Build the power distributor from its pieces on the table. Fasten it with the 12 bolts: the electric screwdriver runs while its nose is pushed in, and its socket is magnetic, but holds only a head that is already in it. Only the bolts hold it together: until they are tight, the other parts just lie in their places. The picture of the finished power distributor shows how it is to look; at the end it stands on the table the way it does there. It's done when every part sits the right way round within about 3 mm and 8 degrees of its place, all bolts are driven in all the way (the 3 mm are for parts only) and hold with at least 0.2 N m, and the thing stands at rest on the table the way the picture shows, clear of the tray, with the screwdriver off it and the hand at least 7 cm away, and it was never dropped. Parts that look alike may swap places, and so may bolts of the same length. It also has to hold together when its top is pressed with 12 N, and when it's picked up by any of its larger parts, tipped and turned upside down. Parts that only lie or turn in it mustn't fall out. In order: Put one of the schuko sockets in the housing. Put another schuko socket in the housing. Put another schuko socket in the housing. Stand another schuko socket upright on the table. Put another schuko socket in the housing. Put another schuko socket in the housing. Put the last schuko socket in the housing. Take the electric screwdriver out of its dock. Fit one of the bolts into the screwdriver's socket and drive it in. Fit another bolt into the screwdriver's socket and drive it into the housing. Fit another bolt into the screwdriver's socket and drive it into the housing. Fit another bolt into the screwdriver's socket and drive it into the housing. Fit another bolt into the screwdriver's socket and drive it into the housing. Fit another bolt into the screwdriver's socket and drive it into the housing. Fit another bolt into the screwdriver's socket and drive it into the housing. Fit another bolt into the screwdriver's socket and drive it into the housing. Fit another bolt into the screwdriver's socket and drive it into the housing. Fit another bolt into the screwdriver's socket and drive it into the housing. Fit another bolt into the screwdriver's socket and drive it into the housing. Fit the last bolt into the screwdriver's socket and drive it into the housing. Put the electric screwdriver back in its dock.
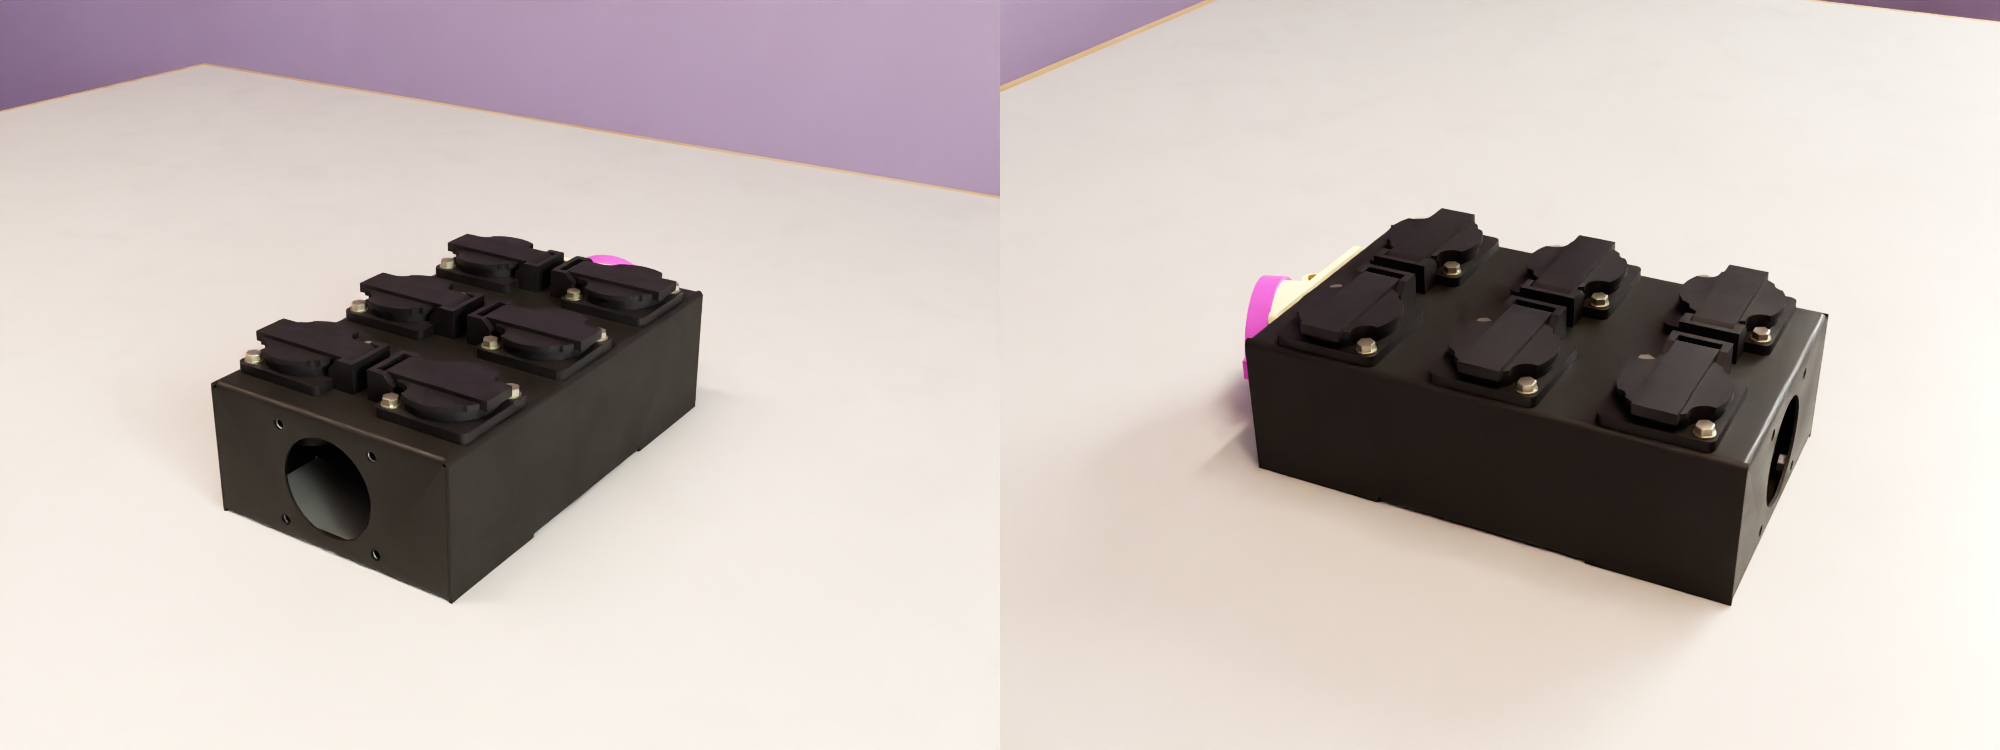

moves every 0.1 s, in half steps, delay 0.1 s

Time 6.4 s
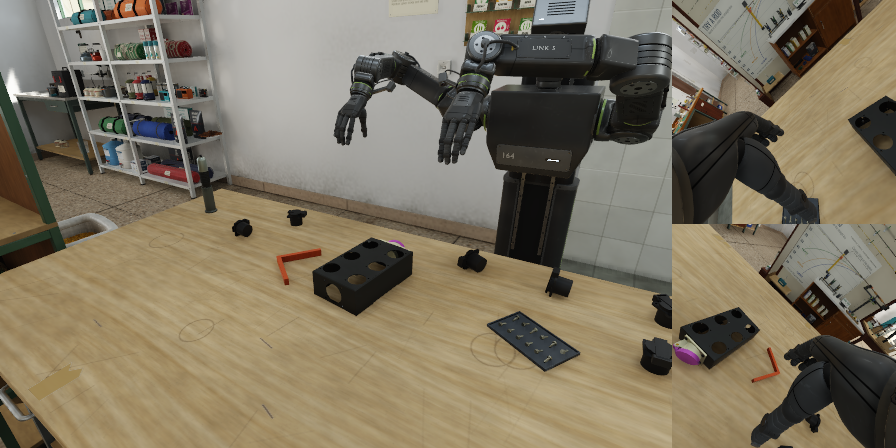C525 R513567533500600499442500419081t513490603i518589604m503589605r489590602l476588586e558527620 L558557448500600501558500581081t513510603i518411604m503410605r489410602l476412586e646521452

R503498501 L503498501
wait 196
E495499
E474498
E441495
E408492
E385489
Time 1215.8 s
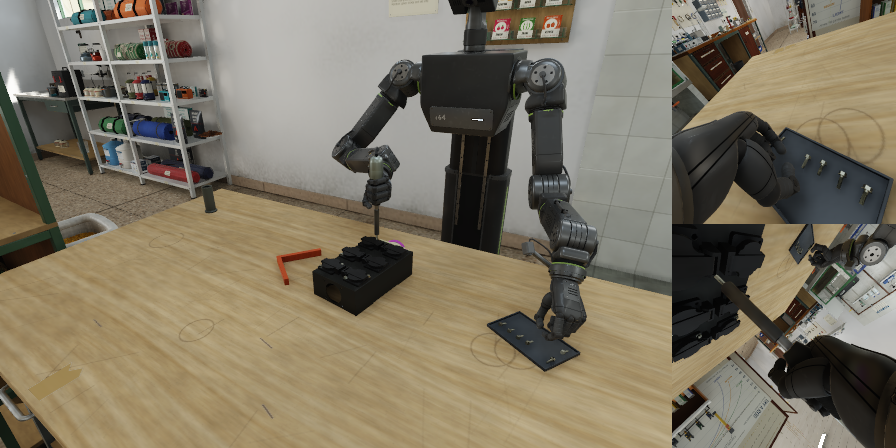C525 R513592476423510438563516424000t530553586i516529561m505526563r493523560l482523559e509592591 L597640405465594503506499600006t514474591i515448592m506463562r492466555l482467550e639601498

hold
hold
L501498502
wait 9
Rl498512479
Rr498513481
Rl499512479
Rl499512479
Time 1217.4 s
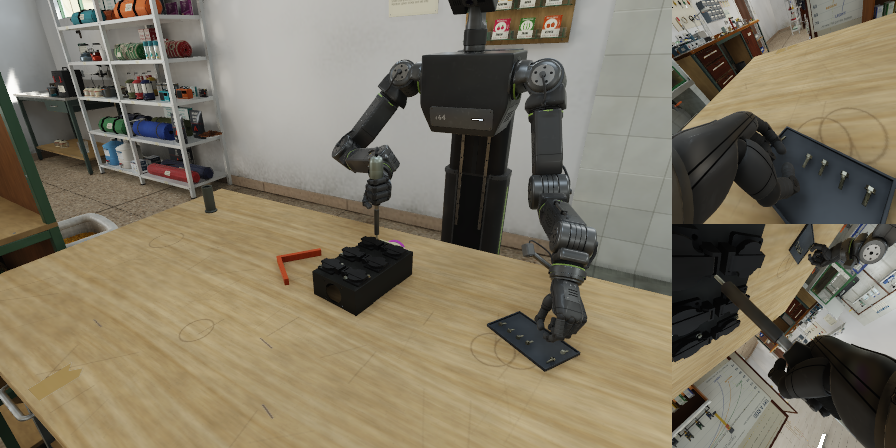C525 R513592476423510438563516424000t530553586i516529561m505526563r493522559l482523559e509592591 L597641405465594502506500600006t514474591i515448592m506463562r492466555l482467550e639601498

hold
hold
Rr498515483
hold
Rr498515484
hold
hold
hold
Rr498515484
hold
hold
Rm501512484
hold
Rr498515484
hold
Rm500512484
Rr498515485
hold
hold
Rm499512484
hold
hold
hold
hold
hold
Rr499515485
hold
hold
hold
hold
hold
Rr498514483
Rm500512484
hold
hold
hold
Ri499508484
hold
hold
hold
hold
Ri500508484
hold
Rr499514482
hold
hold
hold
hold
hold
Rr498514482
hold
hold
Rl500512479
Rm501512484
Rl499512479
hold
Rm500512484
hold
hold
hold
hold
hold
Rm499512484
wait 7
R501498502
R496496491501500504500
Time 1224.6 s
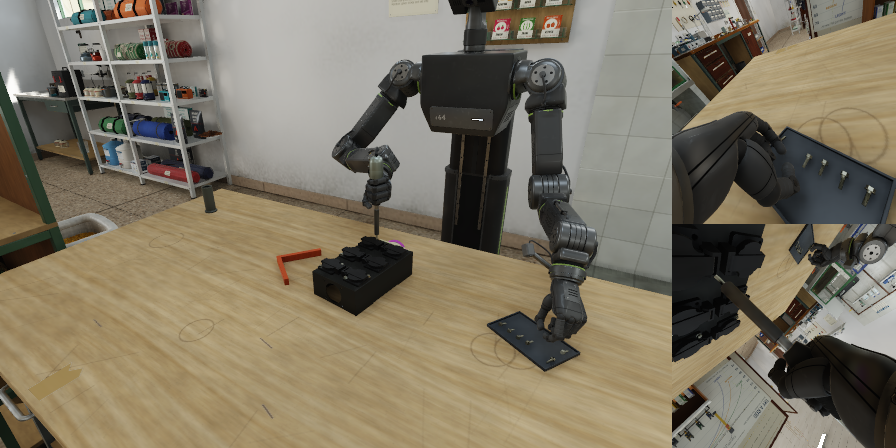C525 R513592476423510438563516424000t530553586i516529561m504526563r493523560l483523559e509592591 L597641405465594502506500600006t514474591i515448592m506463562r492466555l482467550e639601498

R487496475499502516500
R479496461499502526500m500512484l498512479
R475498453500502530500
R481506462501502524500
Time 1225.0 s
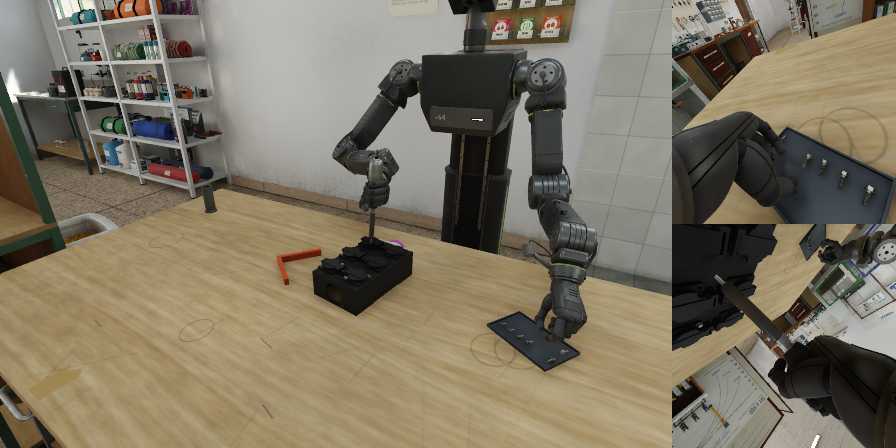C525 R509592470421500438560523423000t530553586i516529561m504526563r493523560l482523559e510592586 L597641405465594502506500600006t514474591i515448592m506463562r492466555l482467550e639601498

R489518478
R495520494
R500514500
R501506502500500500500
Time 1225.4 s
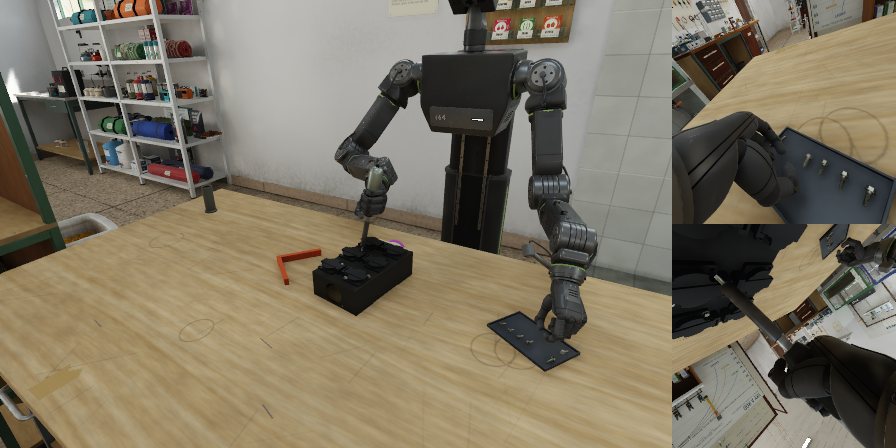C525 R508594467421495439558527423000t530553586i516529561m505526563r493523560l482523559e512593584 L597641405465594502506500600006t514474591i515448592m506463562r492466555l482467550e639601498

hold
hold
Rl499512479
hold
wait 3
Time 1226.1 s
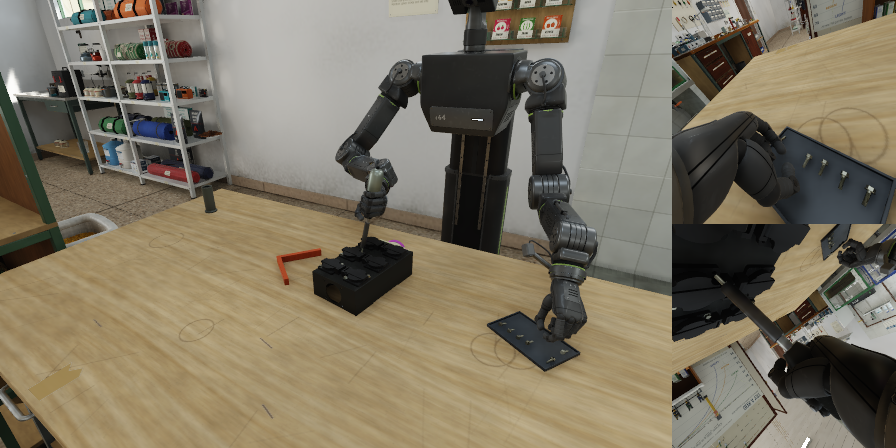C525 R508595467421494439558527423000t530553586i516529561m505526563r493523560l482523559e512594584 L597641405465594502506500600006t514474591i515448592m506463562r492466555l482467550e639601498

hold
hold
Ri500508485
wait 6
Rr499514481
hold
hold
hold
Rr498515483
Rm501512484
Rr498515484
hold
Rm500512484
hold
Rr498515484
hold
Rr498515485
hold
Rm499512484l500512479
hold
hold
hold
Rl499512479
Ri500507484
Rr498515485
hold
hold
Rm500512484
hold
Rl498511479
Rr498515485
hold
hold
hold
hold
hold
Rr498515486
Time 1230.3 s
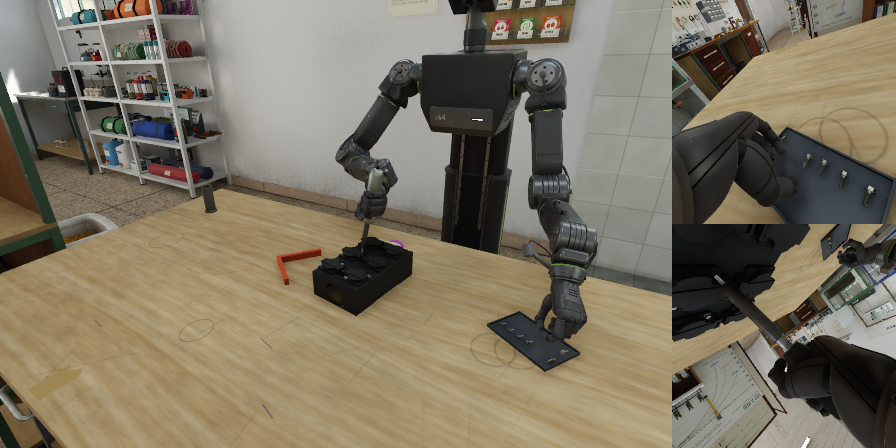C525 R508595467421494439558527423000t530553586i516529561m505526563r493523561l482523559e512593584 L597641405465594502506500600006t514474591i515448592m506463562r492466555l482467550e639601498

Rl499512479
hold
hold
hold
Rr498514484
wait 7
Rr498514483
hold
hold
Rm501512484r499514483
hold
hold
Rl499512479
Rm500512484
hold
hold
Rm499512484
hold
hold
hold
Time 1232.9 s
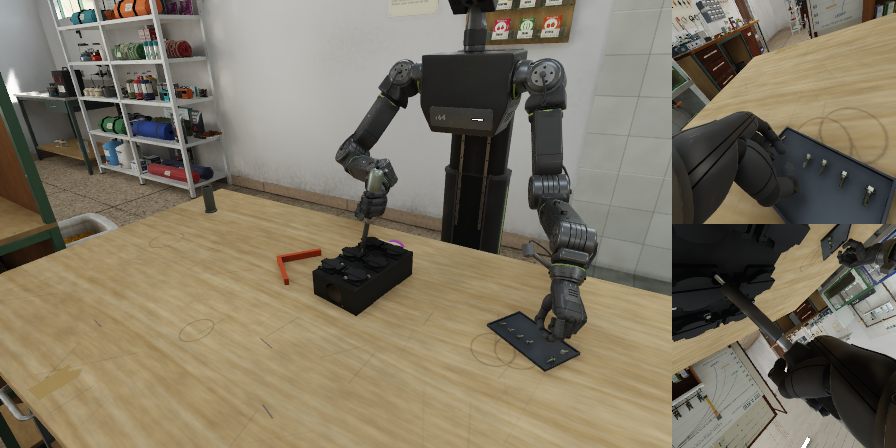C525 R508595467421494439558527423000t530553586i516529561m504526563r493523560l482523559e512593584 L597641405465594502506500600006t514474591i515448592m506463562r492466555l482467550e639601498

hold
hold
hold
hold
Rr498514482
hold
hold
hold
hold
Rr498515484
hold
Rm500512484
Rr498515485
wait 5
Rr498515485
R501500504
R501502504
hold
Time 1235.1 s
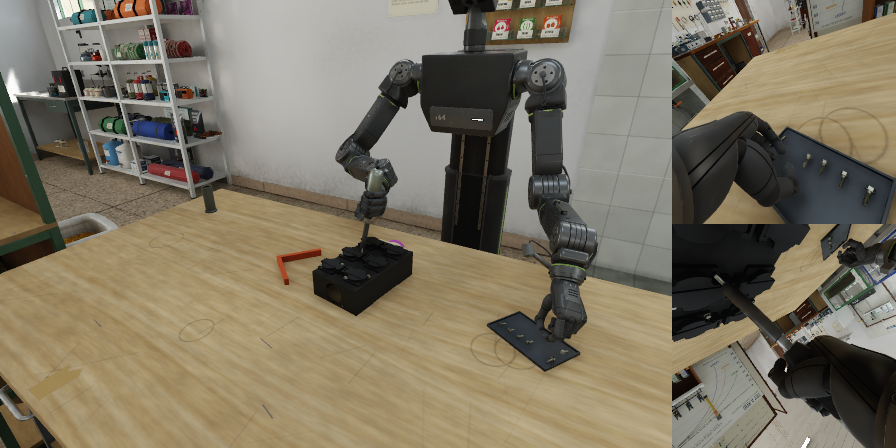C525 R508595467421494439558527423000t530553586i516529561m505526563r493522559l482523559e513594584 L597641405465594502506500600006t514474591i515448592m506463562r492466555l482467550e639601498

R502502503
hold
R504500502
R504500502
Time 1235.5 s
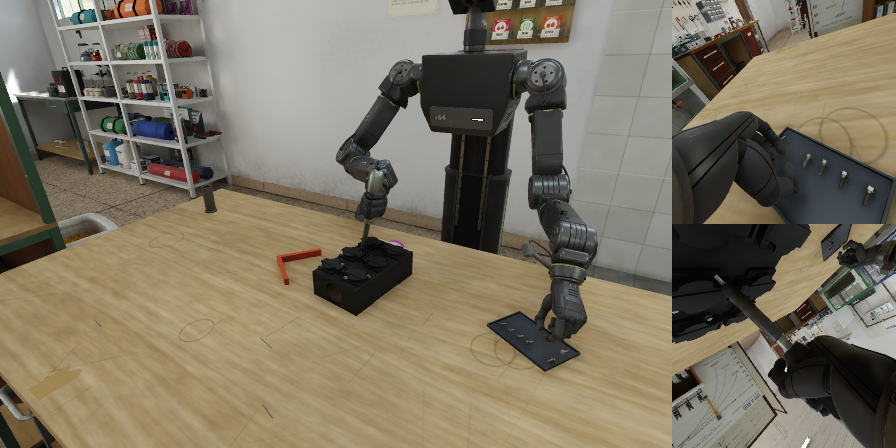C525 R508596467421494439558527423000t530553586i516529561m505526563r493522559l482523559e513594584 L597641405465594502506500600006t514474591i515448592m506463562r492466555l482467550e639601498

R504500502
R505502504
hold
R500500503501498494500r499515485
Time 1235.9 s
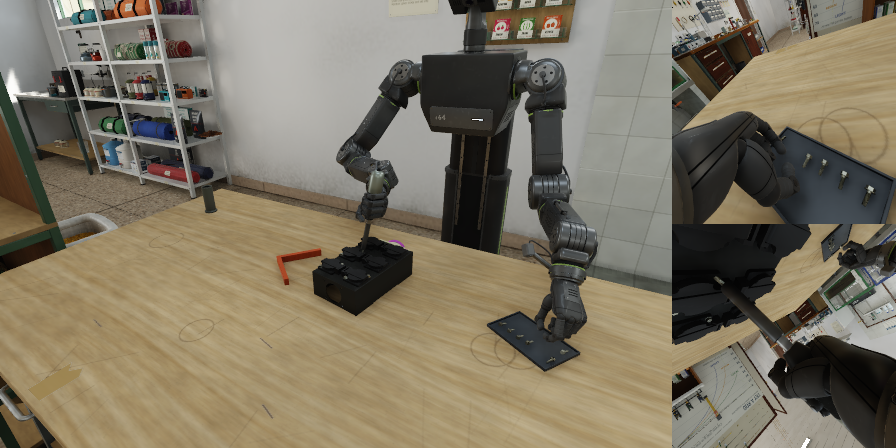C525 R509596467421494439558527423000t530553586i516529561m505526563r493522559l482523559e513594584 L597641405465594502506500600006t514474591i515448592m506463562r492466555l482467550e639601498

R491500502502498489500
R484502502501498482500
R478504501500498477500
R477504502502498476500r498515486
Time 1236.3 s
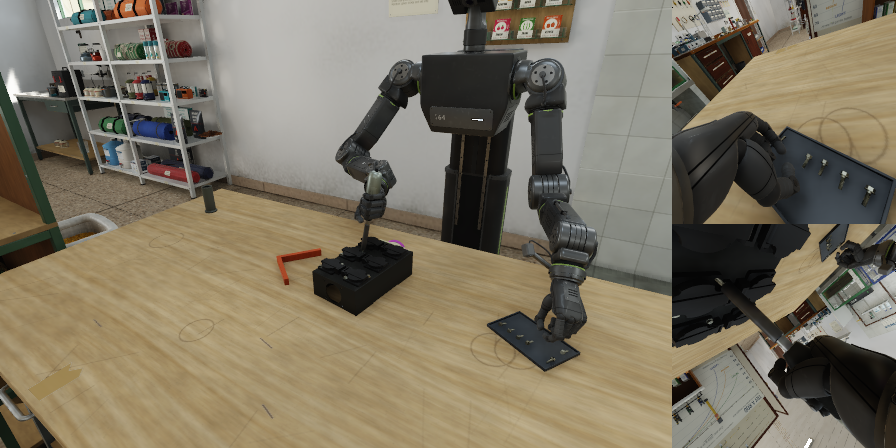C525 R506597467422500438560523424000t530553586i516529561m505526563r493522559l482523559e512593584 L597641405465594502506500600006t514474591i515448592m506463562r492466555l482467550e639601498

R477504502501498477500m501512483
R481502502501498482500
R486504501501500484500
Rr498515485
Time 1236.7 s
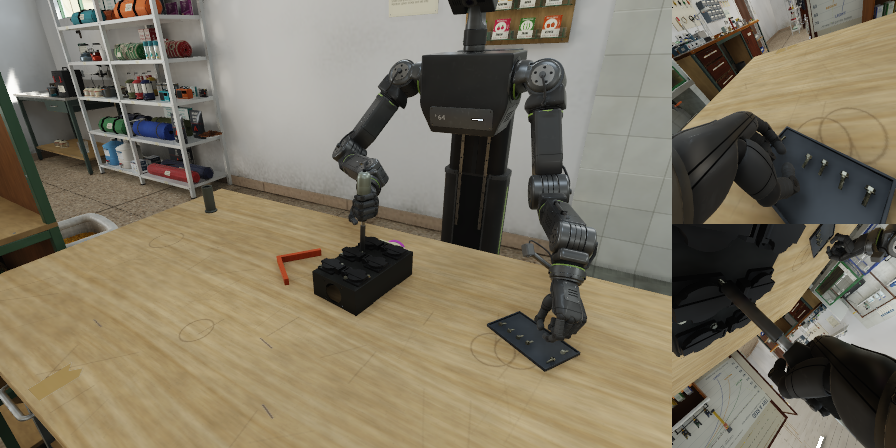C525 R503598467423508437563517424000t530553586i516529561m505526563r493522560l482523559e509591585 L597641405465594502506500600006t514474591i515448592m506463562r492466555l482467550e639601498

R497502502
Rm500512484
hold
Ri500507483
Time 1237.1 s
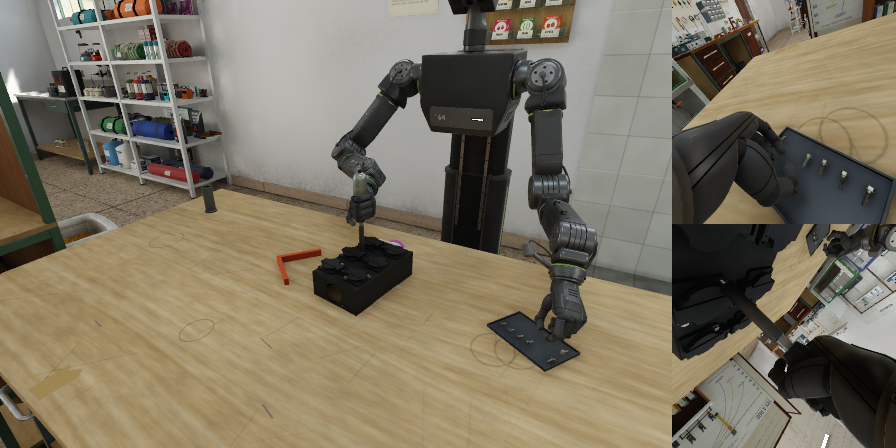C525 R502599467423510437563515424000t530553586i516529561m505526563r493522560l482523559e509591585 L597641405465594502506500600006t514474591i515448592m506463562r492466555l482467550e639601498

hold
Rm499512483
Re514512499
hold
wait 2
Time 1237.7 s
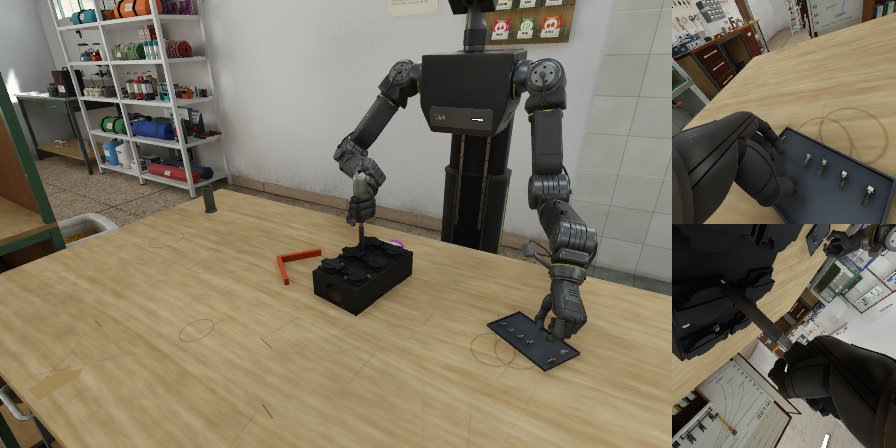C525 R502599467423510437563516424000t530553586i516529561m504526563r493522560l482523559e511593585 L597641405465594502506500600006t514474591i515448592m506463562r492466555l482467550e639601498

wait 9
Rm500512484
hold
hold
Rr497515485
hold
hold
hold
hold
Rr498515485
hold
hold
Rr499515484
hold
hold
Rr498515485
hold
Rm501512484
hold
hold
hold
hold
Rm500512483
hold
hold
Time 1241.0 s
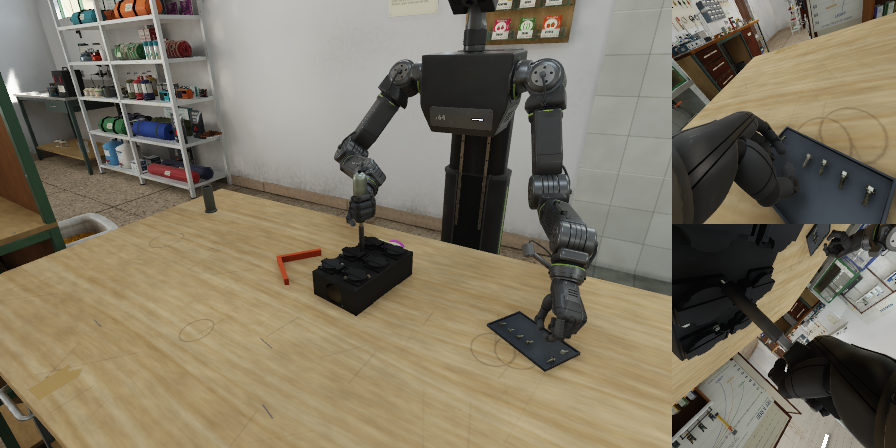C525 R502599467423510437563515424000t530553586i516529561m504526563r493522559l482523559e511593585 L597641405465594502506500600006t514474591i515448592m506463562r492466555l482467550e639601498

Rm499512484
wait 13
Rm500512484
Rr498515486
hold
R501500502
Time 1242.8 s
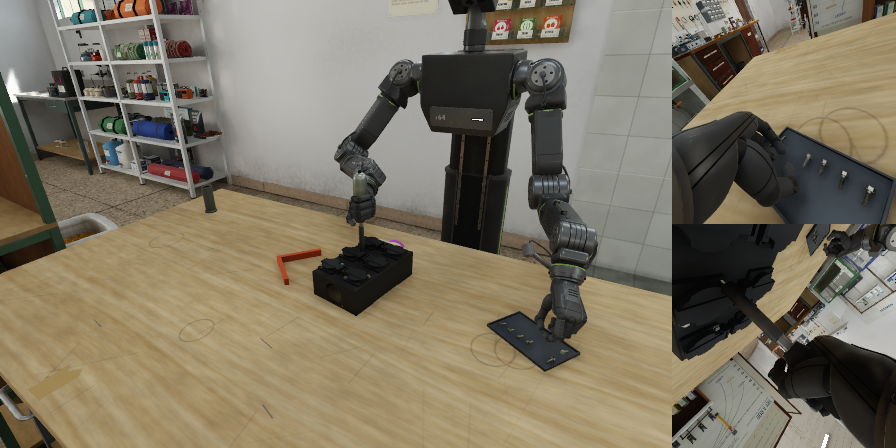C525 R502599467423510437563515424000t530553586i516529561m505526563r493522560l482523559e511593585 L597641405465594502506500600006t514474591i515448592m506463562r492466555l482467550e639601498

R500504500i500507484
R498508501
R498510501r498514484l499512478
R497510500
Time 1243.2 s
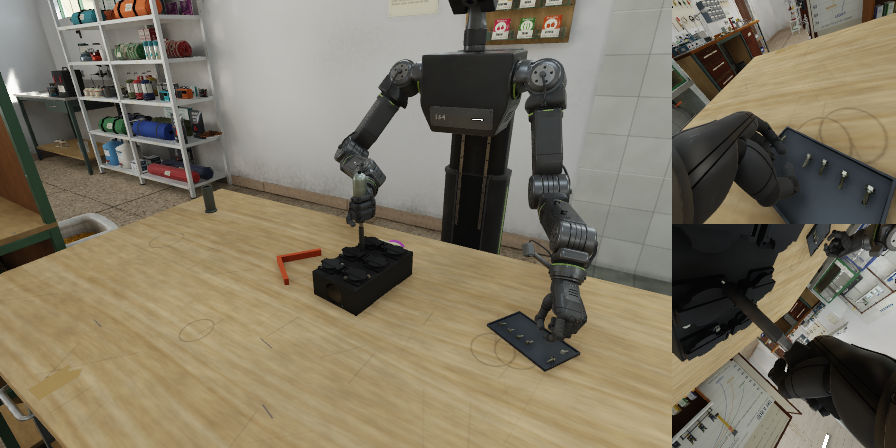C525 R502600467423511437563515424000t530553586i516529561m505526563r493523561l482523559e512593585 L597641405465594502506500600006t514474591i515448592m506463562r492466555l482467550e639601498

R497510500
hold
R498508501
Rr499514484
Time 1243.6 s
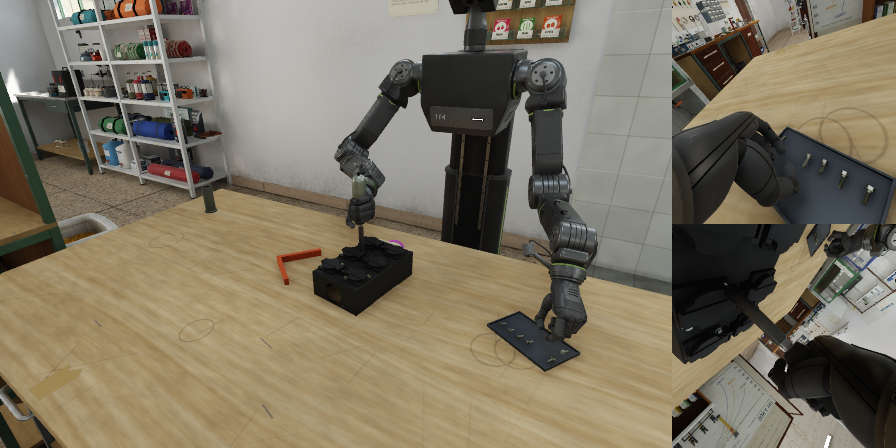C525 R501601467423512437564515424000t530553586i516529561m504526563r492523560l482523559e511593585 L597641405465594502506500600006t514474591i515448592m506463562r492466555l482467550e639601498

R500508503
Rm501512484
R500508503
R501508502r498514483
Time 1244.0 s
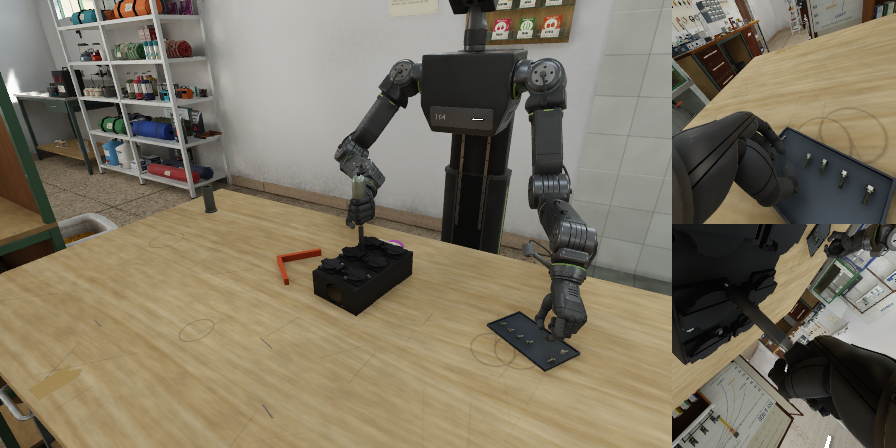C525 R502601467423512437564515425000t530553586i516529561m505526563r493523560l482523559e511593585 L597641405465594502506500600006t514474591i515448592m506463562r492466555l482467550e639601498

hold
R501508502
Rm500512484
R500508503
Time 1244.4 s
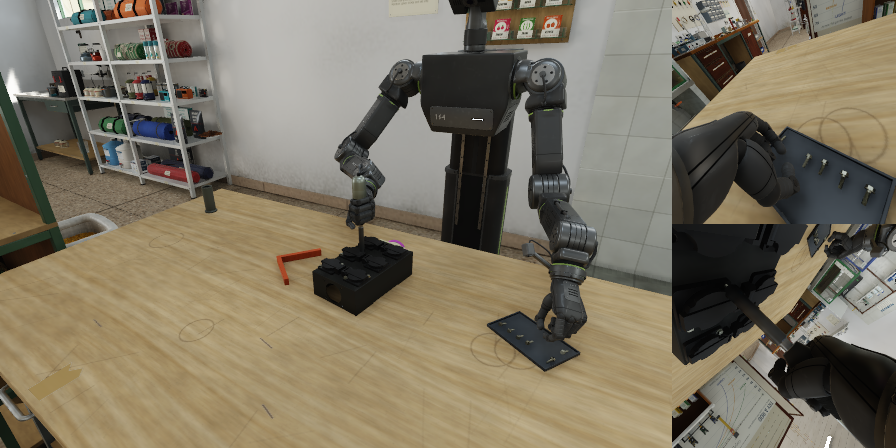C525 R502601467423512437564515425000t530553586i516529561m505526563r493523560l482523559e511593585 L597641405465594502506500600006t514474591i515448592m506463562r492466555l482467550e639601498

Rr499514483
R500508503
hold
Rm499512484
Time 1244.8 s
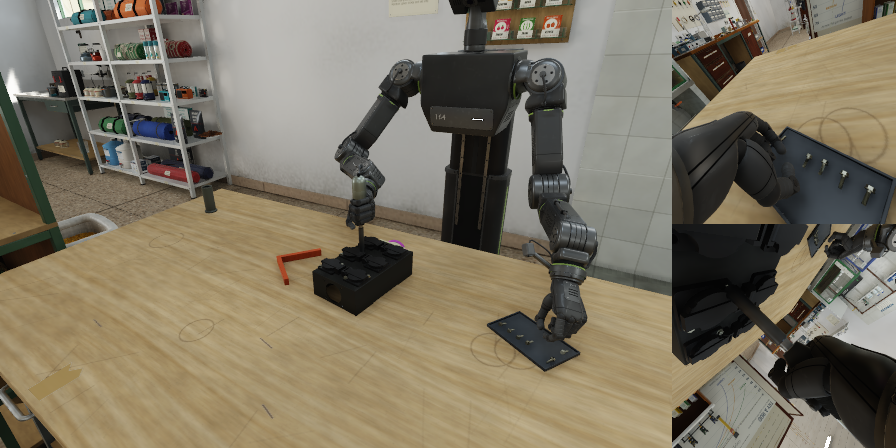C525 R502601467423512437564515425000t530553586i516529561m505526563r493523560l482523559e512593585 L597641405465594502506500600006t514474591i515448592m506463562r492466555l482467550e639601498

R501508502
hold
R500508503
R500508503
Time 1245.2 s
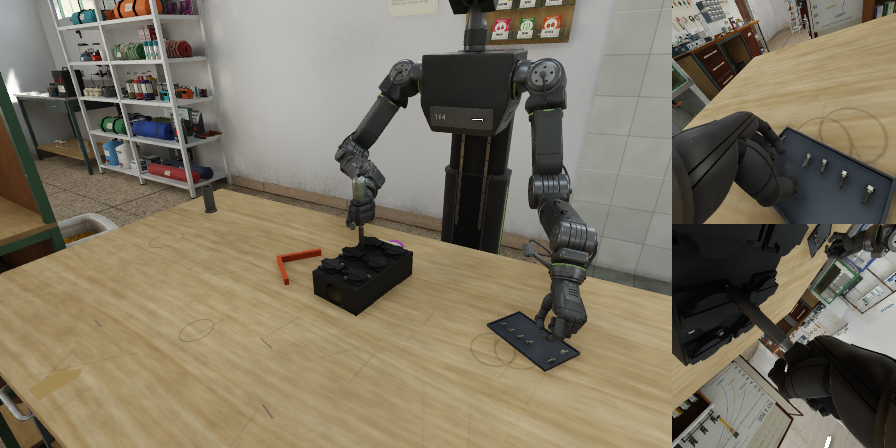C525 R502601467423512437564516425000t530553586i516529561m504526563r493523560l482523559e512593585 L597641405465594502506500600006t514474591i515448592m506463562r492466555l482467550e639601498

hold
hold
hold
Rm500512484
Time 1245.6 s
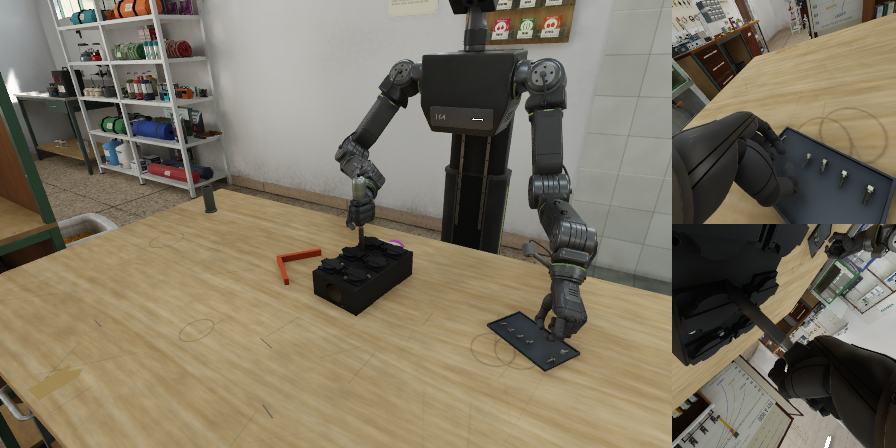C525 R502602467423512437564515425000t530553586i516529561m504526563r493523560l482523559e512593585 L597641405465594502506500600006t514474591i515448592m506463562r492466555l482467550e639601498

hold
Rr498514482
hold
hold
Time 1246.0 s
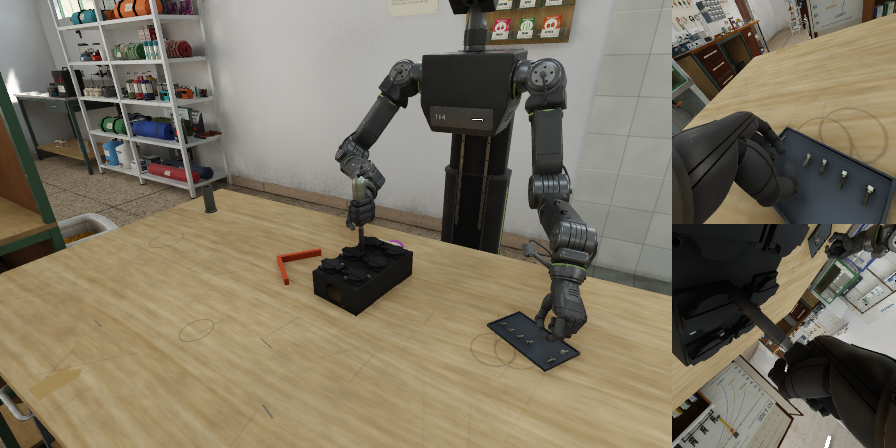C525 R502602467423512437564515425000t530553586i516529561m504526563r493522559l482523559e512593585 L597641405465594502506500600006t514474591i515448592m506463562r492466555l482467550e639601498

hold
hold
Rr498515484l498511479
R502500503m501512484
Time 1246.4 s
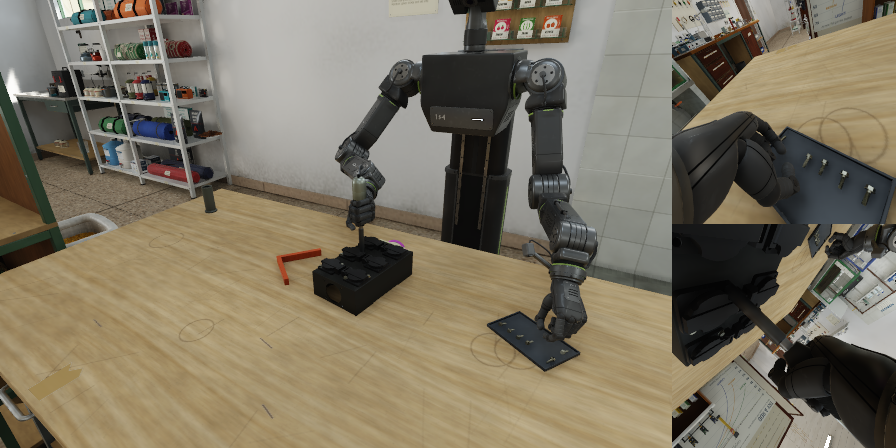C525 R502602467423512437564515425000t530553586i516529561m504526563r493522559l482523559e512593585 L597641405465594502506500600006t514474591i515448592m506463562r492466555l482467550e639601498

R502496503
R502494503
R502494503
hold
